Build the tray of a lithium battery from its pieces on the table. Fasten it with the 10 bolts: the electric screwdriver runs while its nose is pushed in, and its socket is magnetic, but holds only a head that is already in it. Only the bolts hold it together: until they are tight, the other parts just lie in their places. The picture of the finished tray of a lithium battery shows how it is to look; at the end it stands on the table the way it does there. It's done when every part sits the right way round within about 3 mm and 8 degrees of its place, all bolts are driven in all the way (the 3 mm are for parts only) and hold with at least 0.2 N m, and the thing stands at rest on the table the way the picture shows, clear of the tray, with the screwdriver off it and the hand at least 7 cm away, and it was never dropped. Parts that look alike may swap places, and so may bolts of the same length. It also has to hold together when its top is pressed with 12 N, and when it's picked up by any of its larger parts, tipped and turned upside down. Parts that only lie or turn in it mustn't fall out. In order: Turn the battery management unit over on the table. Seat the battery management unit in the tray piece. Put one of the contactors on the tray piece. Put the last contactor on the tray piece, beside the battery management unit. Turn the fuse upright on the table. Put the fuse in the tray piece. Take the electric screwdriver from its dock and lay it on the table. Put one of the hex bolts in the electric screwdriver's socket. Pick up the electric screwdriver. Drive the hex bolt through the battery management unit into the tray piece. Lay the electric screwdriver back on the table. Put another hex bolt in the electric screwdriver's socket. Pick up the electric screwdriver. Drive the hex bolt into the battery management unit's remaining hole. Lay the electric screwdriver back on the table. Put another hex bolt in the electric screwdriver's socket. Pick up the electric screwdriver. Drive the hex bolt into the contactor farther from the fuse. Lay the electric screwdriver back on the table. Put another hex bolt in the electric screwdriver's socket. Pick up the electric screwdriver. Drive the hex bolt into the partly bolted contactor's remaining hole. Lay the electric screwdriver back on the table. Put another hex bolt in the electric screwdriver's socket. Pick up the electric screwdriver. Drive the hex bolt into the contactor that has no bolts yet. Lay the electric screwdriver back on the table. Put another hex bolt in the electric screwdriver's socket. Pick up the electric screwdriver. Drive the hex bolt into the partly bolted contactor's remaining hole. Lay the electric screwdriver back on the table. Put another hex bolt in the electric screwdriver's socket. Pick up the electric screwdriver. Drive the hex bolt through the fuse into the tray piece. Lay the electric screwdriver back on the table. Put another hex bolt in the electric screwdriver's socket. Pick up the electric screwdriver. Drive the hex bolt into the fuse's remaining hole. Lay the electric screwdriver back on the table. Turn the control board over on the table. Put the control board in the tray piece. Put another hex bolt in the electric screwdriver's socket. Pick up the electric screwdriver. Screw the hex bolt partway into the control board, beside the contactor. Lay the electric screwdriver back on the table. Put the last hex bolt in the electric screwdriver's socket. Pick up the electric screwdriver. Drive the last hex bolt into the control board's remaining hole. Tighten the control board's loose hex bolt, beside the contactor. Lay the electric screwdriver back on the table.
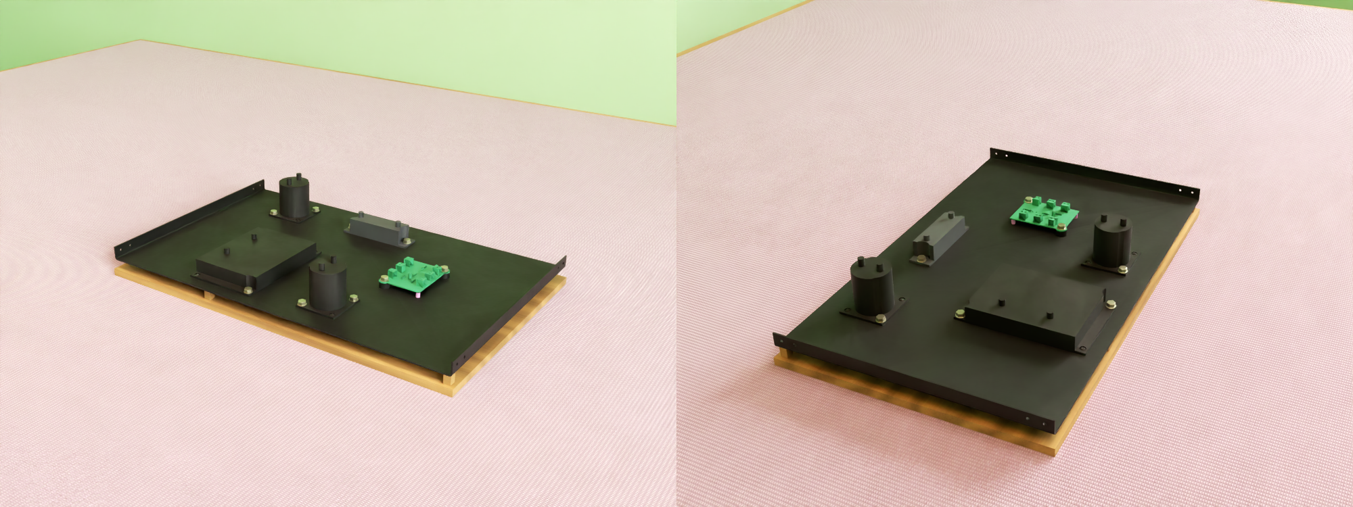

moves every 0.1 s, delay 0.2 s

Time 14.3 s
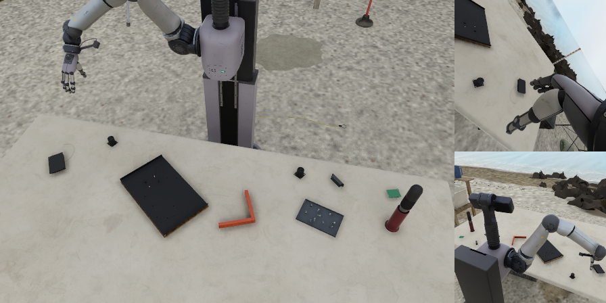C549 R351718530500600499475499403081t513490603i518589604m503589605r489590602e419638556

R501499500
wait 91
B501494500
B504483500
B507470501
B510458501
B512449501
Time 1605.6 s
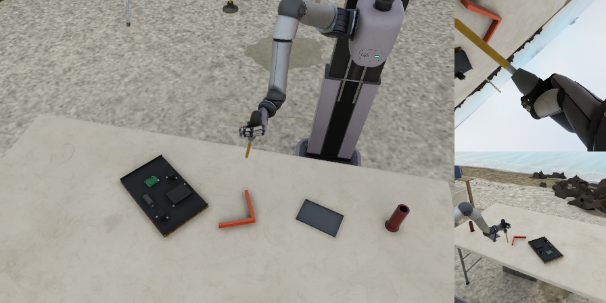C549 R508717457407508464536502407000t513534601i517539604m504534602r489539602e550646528

B510451500
B511445500
Rt502517493 B512440500
Ri497475483 B512437500
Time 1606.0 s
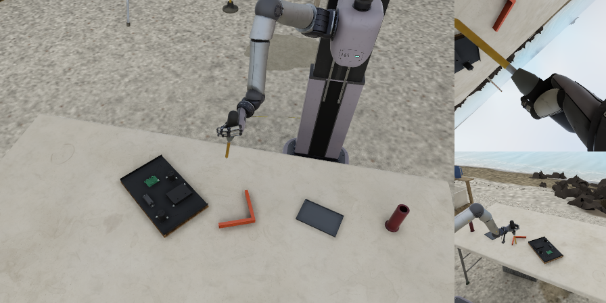C549 R486717457407508464536502407000t513534601i518539604m504534602r489539602e528646528

B513435500
B514433500
B514432500
B513433500
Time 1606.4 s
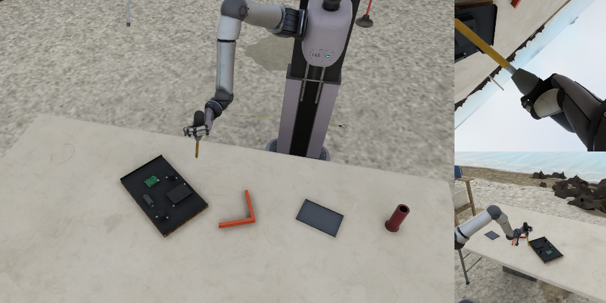C549 R457717458407508464536502407000t512534601i517538604m504534602r489539602e499646529

B512436500
Ri497475483 B512439500
B512443500
Rt503517494 B511448500
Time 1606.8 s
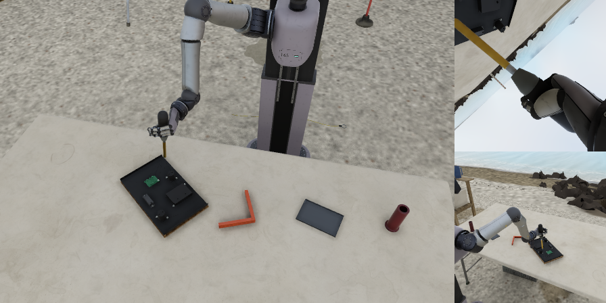C549 R427717459407508464536502407000t512534601i517538604m504534602r489539602e470646530

B509455500
B507462500
Rt503518493 B506469500
B504477500
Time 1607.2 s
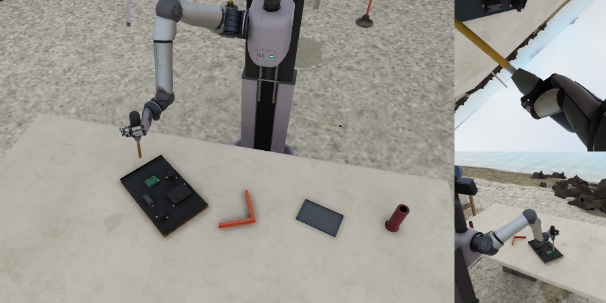C549 R406717459407509464536502407000t512534601i517538604m504534601r489539602e449645531

B503486500
hold
hold
hold
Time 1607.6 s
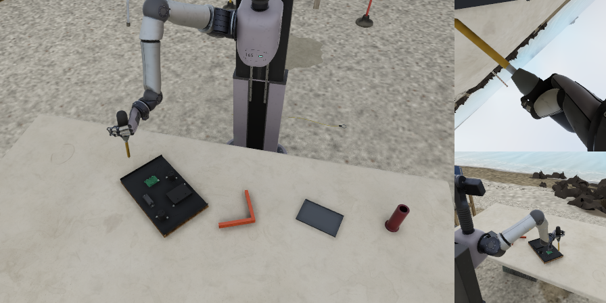C549 R399717460407509464536502407000t512534601i517538604m504534601r489539602e442645531

hold
hold
hold
hold
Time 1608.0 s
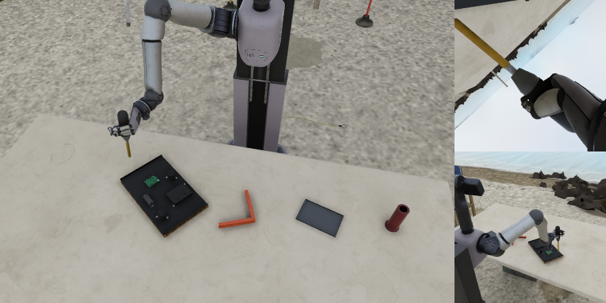C549 R400717460407508464536502407000t512534601i517538604m504534601r489539602e442646531

hold
hold
hold
hold
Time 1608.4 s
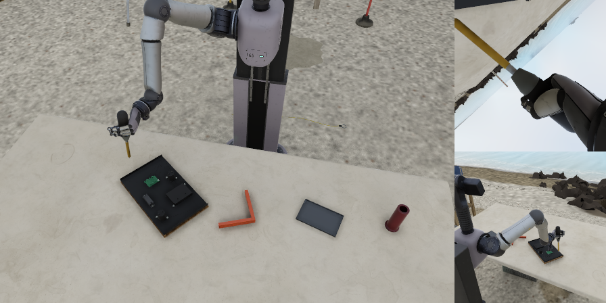C549 R400717460407508464536502407000t512534601i517538604m504534601r489539602e442646531

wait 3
R506501493501497498500
R514506476501489494500
R522511461502482491500
R525515452503478489500
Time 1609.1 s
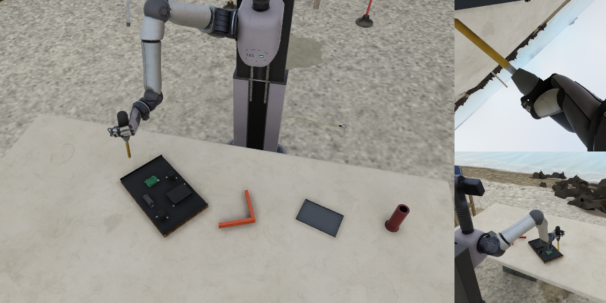C549 R401718458408509462538502408000t512534601i517538604m504534601r489539602e442646531

R522514458504481490500t504518493
R514509475503488493500
hold
R503499499
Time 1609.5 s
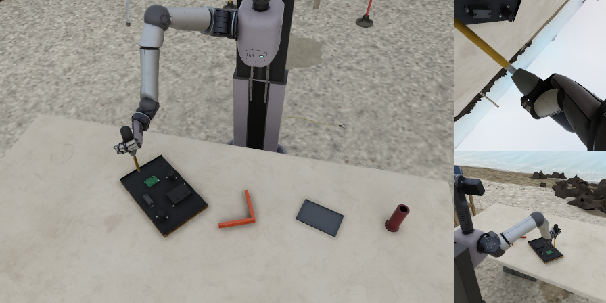C549 R408724441421521443559499419000t513534601i517538604m504534601r489539602e442652526

hold
hold
hold
hold
hold
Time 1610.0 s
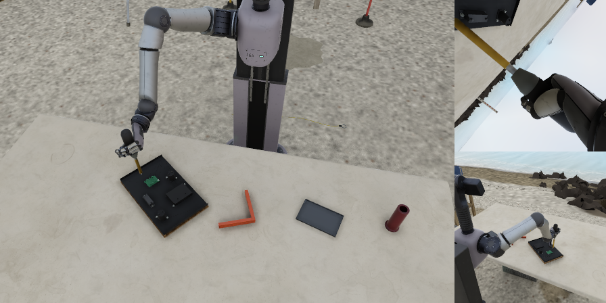C549 R409724441422522441560499420000t513534601i517538604m504534601r489539602e442652526

hold
hold
hold
hold
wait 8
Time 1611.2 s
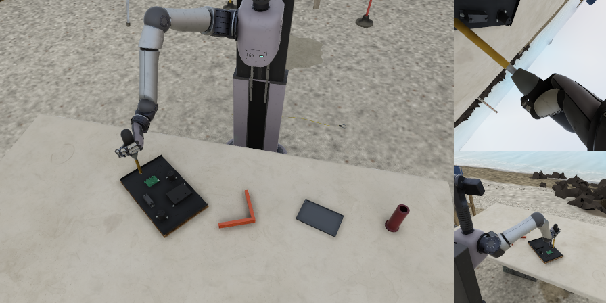C549 R409724441422522441560499420000t513534601i517538604m504534601r489539602e442652526

hold
hold
hold
hold
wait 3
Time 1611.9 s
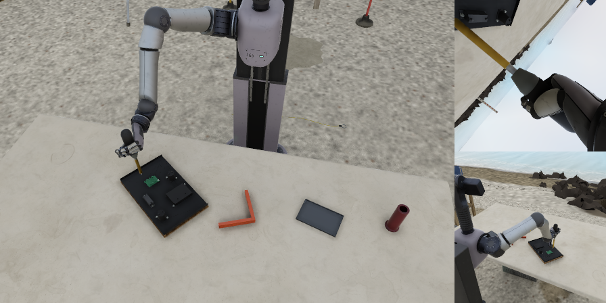C549 R409724441422522441560499420000t513534601i517538604m504534601r489539602e442652526

hold
hold
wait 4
R505500501500500501500
R511504502498500501500
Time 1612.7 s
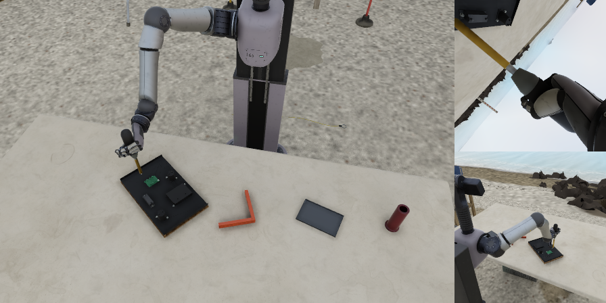C549 R409724441422522441560499420000t513534601i517538604m504534601r489539602e442652526

R514510502497500501500
R513514502497500501500
R509518502e498517493
R505520501
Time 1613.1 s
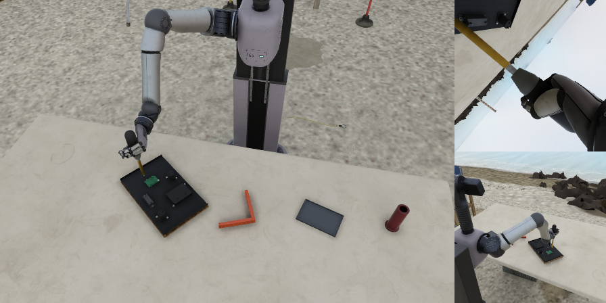C549 R412727441422520441560497420000t513534601i517538604m504534601r489539602e443655524

R502516501
R501510501
hold
hold
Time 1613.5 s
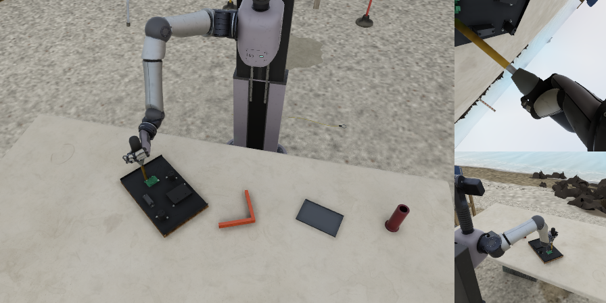C549 R413733441422519441560497420000t513534601i517538604m504534601r489539602e442660522

hold
hold
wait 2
R502499502
R502501502
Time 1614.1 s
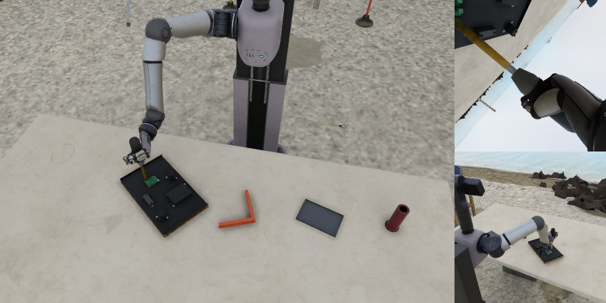C549 R413734441422519441560497420000t513534601i517538604m504534601r489539602e442660522

R502503502
R502504501
R502504501
R502504501
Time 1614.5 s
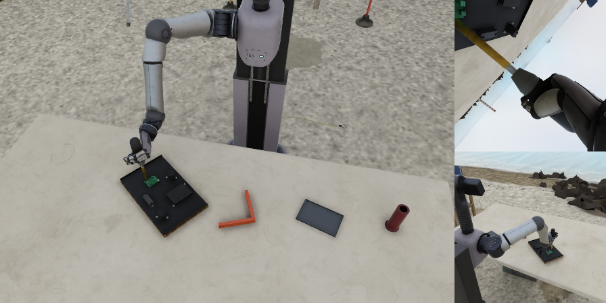C549 R413735442422519441560497420000t513534601i517538604m504534601r489539602e442661522

hold
hold
hold
R501498501
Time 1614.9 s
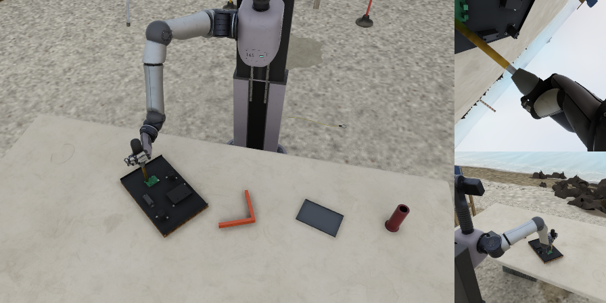C549 R413736442422519441560497420000t512534601i517538604m504534601r489539602e442662521

hold
hold
hold
hold
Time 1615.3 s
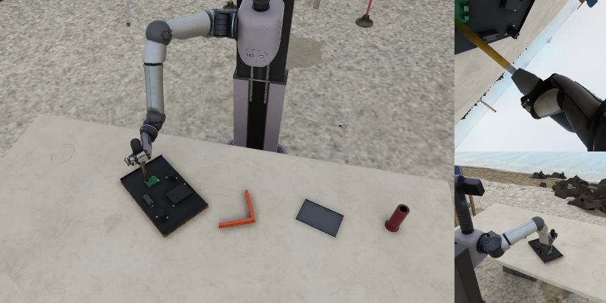C549 R413736442422519441560497420000t513534601i517538604m504534601r489539602e442662521

hold
hold
R501499500
R501500500
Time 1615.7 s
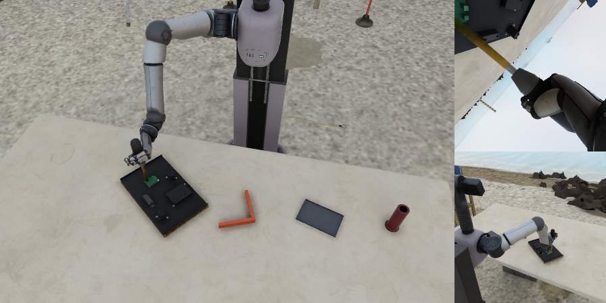C549 R413736442422519441560497420000t513534601i517538604m504534601r489539602e442662521

R501502500
R502503500
R501498501
hold
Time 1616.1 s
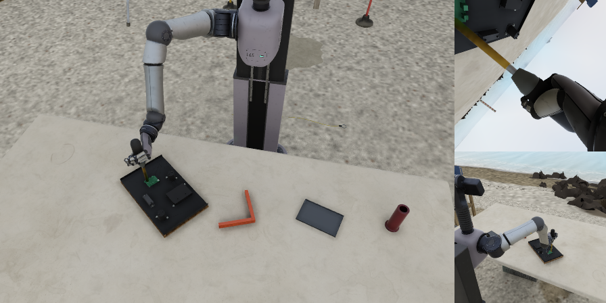C549 R413737442422519441560497420000t512534601i517538604m504534601r489539602e442662521

hold
hold
hold
hold
Ri497474482
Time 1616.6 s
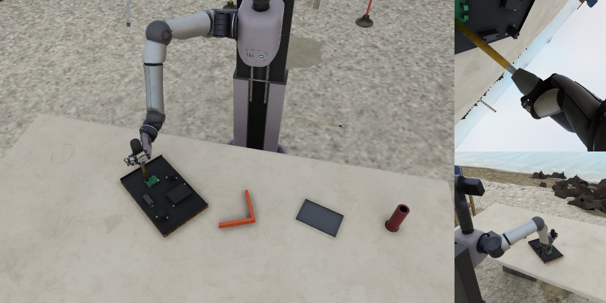C549 R413736442422519441560497420000t513534601i517538604m504534601r489539602e442662521

hold
hold
hold
hold
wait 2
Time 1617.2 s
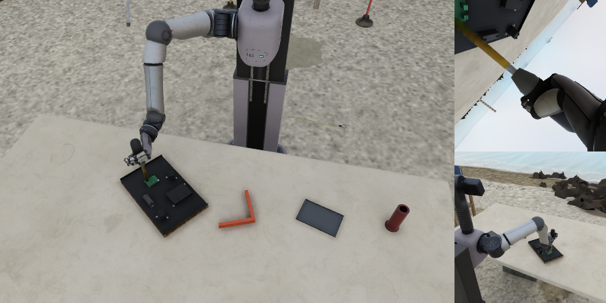C549 R413736442422519441560497420000t513534601i517538604m504534601r489539602e442662521

hold
hold
hold
hold
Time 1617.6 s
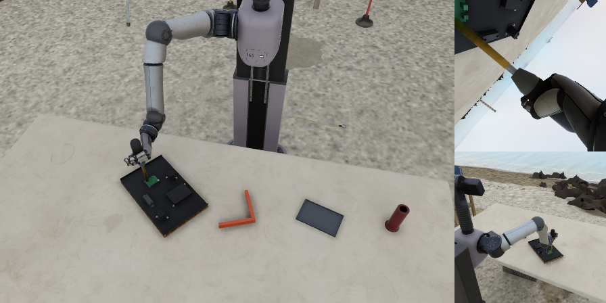C549 R413736442422519441560497420000t513534601i517538604m504534601r489539602e442662521

hold
hold
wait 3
R501497501
R501494501
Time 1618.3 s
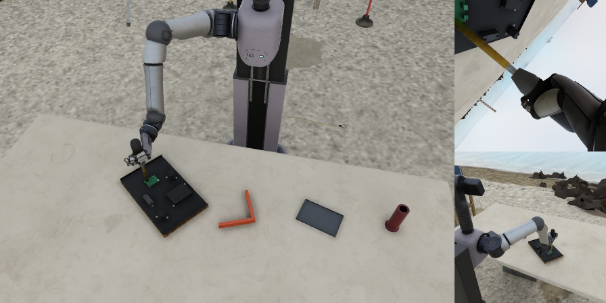C549 R413736442422519441560497420000t512534601i517538604m504534601r489539602e442662521

R501492501
R500490501
R498491502
R495492503
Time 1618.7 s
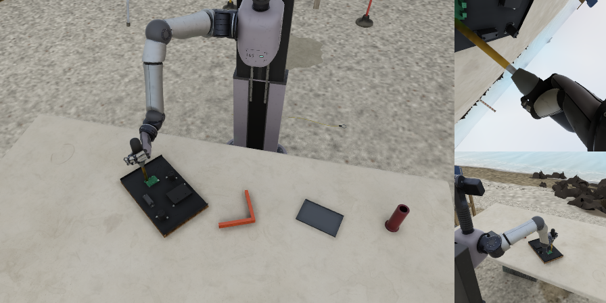C549 R413735442422519441560497420000t513534601i517538604m504534601r489539602e442661522

R493495503
R491498503
R491501503
R494504503
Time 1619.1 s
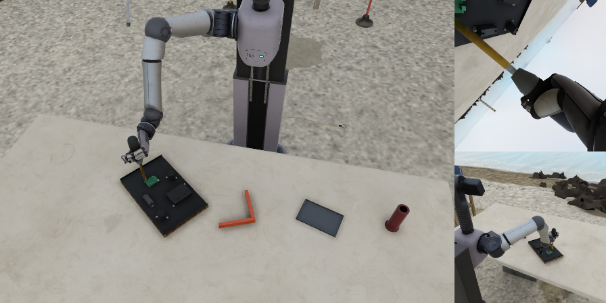C549 R411733442422519441560497420000t513534601i517538604m504534601r489539602e442660523

R496504502
R499502501
hold
hold
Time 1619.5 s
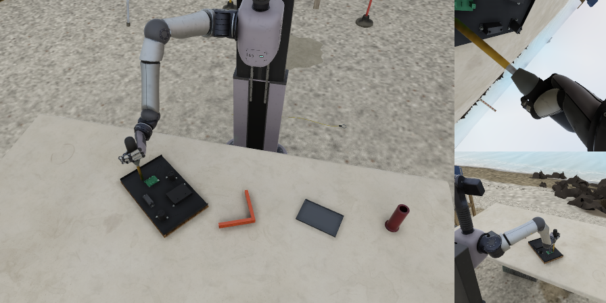C549 R408735443422519441560497420000t513534601i517538604m504534601r489539602e441662523

hold
hold
hold
hold
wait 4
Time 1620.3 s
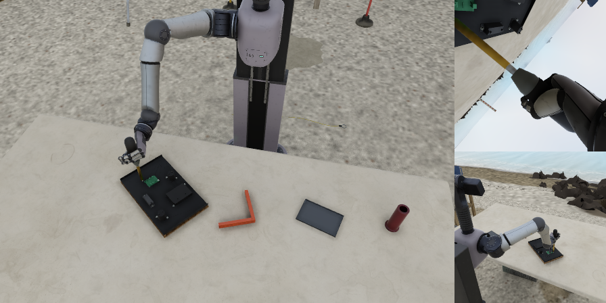C549 R408735443422519441560497420000t513534601i517538604m504534601r489539602e441662523

hold
hold
hold
hold
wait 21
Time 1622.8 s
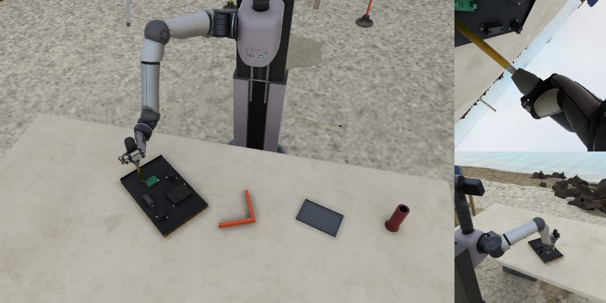C549 R408735443422519441560497420000t513534601i517538604m504534601r489539602e441662523

hold
hold
hold
hold
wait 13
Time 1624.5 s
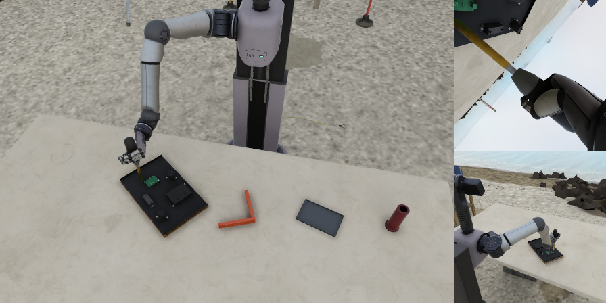C549 R408735443422519441560497420000t513534601i517538604m504534601r489539602e441662523

hold
hold
hold
hold
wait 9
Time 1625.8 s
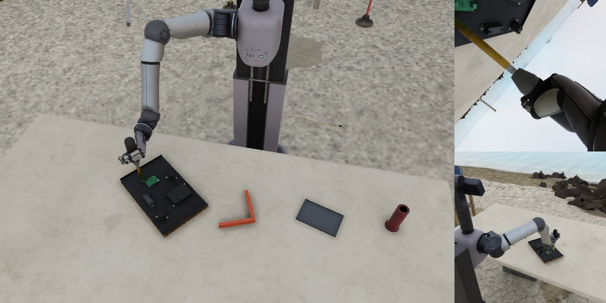C549 R408735443422519441560497420000t513534601i517538604m504534601r489539602e441662523

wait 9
R503498501
R505499502
R507499502
R508498502
R507498501
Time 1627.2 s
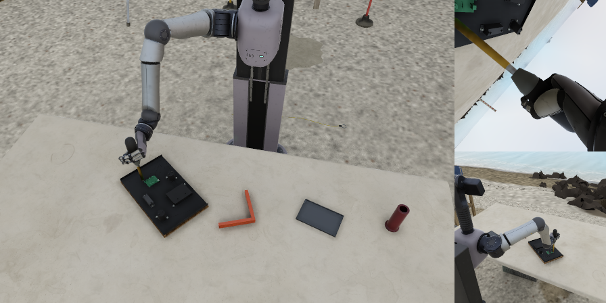C549 R409736443422519441560497420000t513534601i517538604m504534601r489539602e441662523

hold
hold
hold
hold
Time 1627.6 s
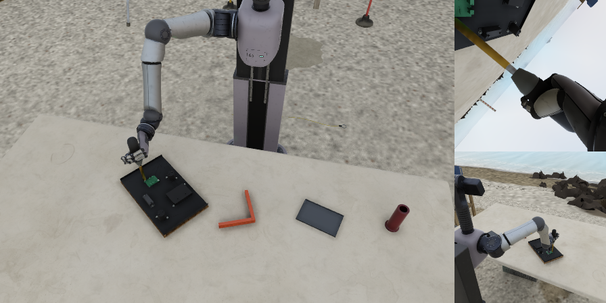C549 R410736443422519441560497420000t513534601i517538604m504534601r489539602e441661522

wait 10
R502499501
R502500501
R502501500
R502502500
hold
hold
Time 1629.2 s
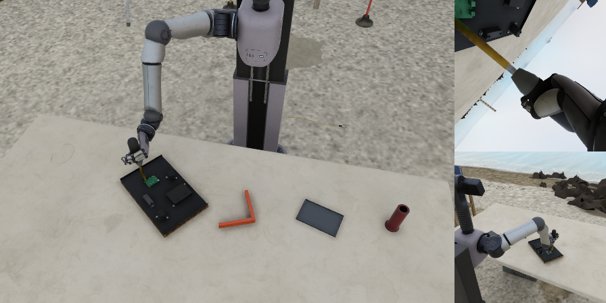C549 R411736443422519441560497420000t512534601i517538604m504534601r489539602e442662522

R501498501
hold
hold
hold
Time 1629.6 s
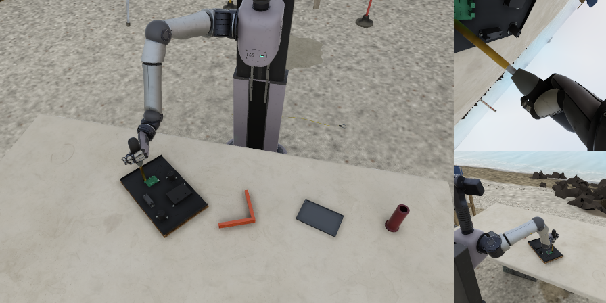C549 R411736443422519441560497420000t512534601i517538604m504534601r489539602e442662522

hold
hold
hold
hold
hold
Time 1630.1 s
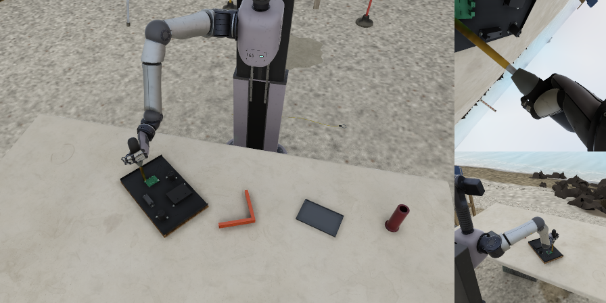C549 R411736443422519441560497420000t512534601i517538604m504534601r489539602e442662522

hold
hold
hold
hold
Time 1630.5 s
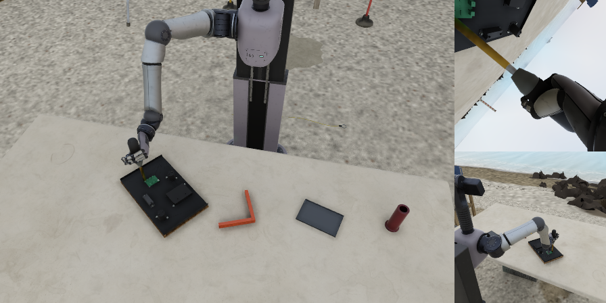C549 R411736443422519441560497420000t512534601i517538604m504534601r489539602e442662522

hold
hold
R501497501
R501496501
R501496500
R501497500
R501498500
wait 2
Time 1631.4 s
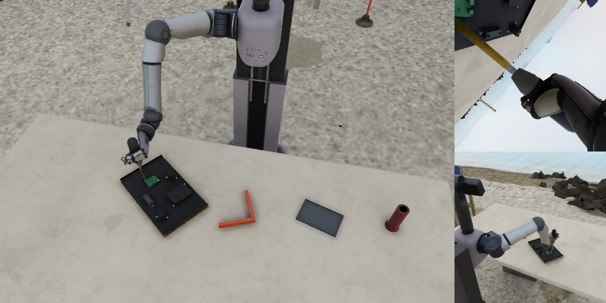C549 R410736443422519441560497420000t512534601i517538604m504534601r489539602e442662522

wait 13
R501499500
R501500500
R501501500
R502500501
hold
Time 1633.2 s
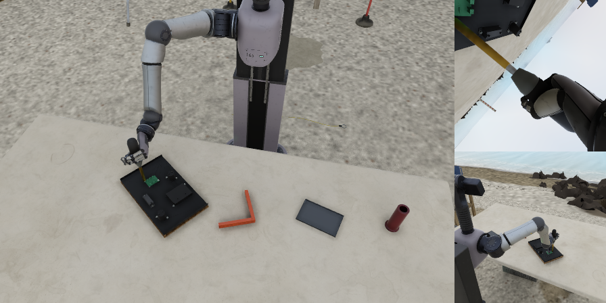C549 R410736442422519441560497420000t512534601i517538604m504534601r489539602e442662522

hold
R501498500
hold
hold
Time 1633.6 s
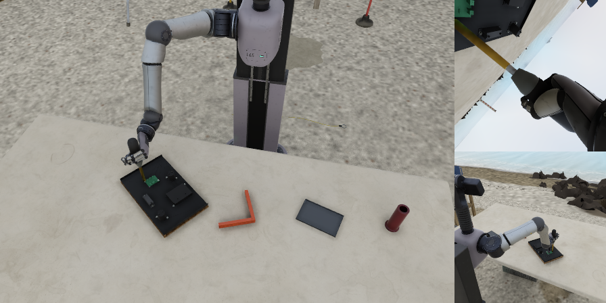C549 R410736442422519441560497420000t512534601i517538604m504534601r489539602e442662522

R501498501
hold
hold
hold
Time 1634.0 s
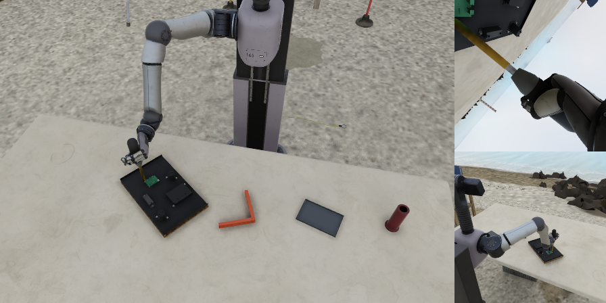C549 R410736442422519441560497420000t512534601i517538604m504534601r489539602e442662522

hold
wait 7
R502497501
R502495501
R501494501
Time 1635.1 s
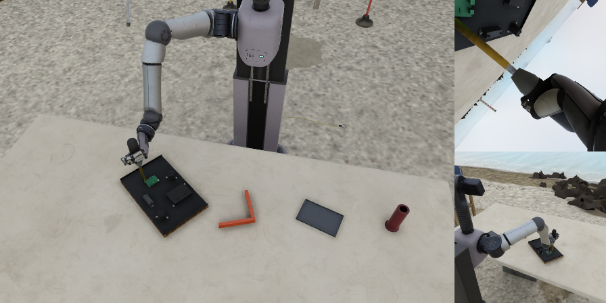C549 R410736442422519441560497420000t512534601i517538604m504534601r489539602e442662522

R501492501
R500492501
R499492500
hold
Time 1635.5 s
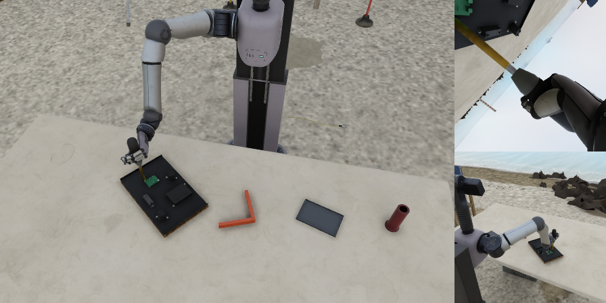C549 R410735442422519441560497420000t512534601i517538604m504534601r489539602e442661522

R500496500
hold
hold
hold
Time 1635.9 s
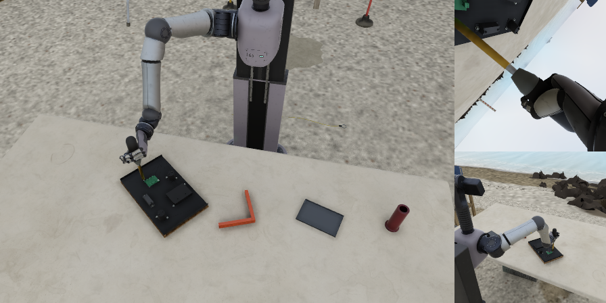C549 R410734442422519441560497420000t512534601i517538604m504534601r489539602e442660522

hold
hold
hold
hold
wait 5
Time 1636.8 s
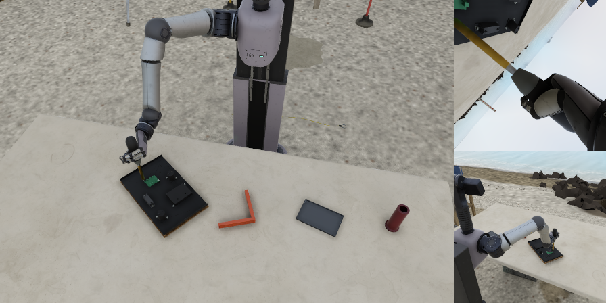C549 R410734442422519441560497420000t512534601i517538604m504534601r489539602e442660522

hold
hold
hold
hold
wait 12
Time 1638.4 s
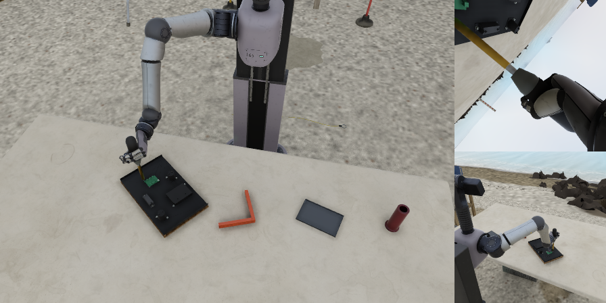C549 R410734442422519441560497420000t512534601i517538604m504534601r489539602e442660522

hold
hold
hold
hold
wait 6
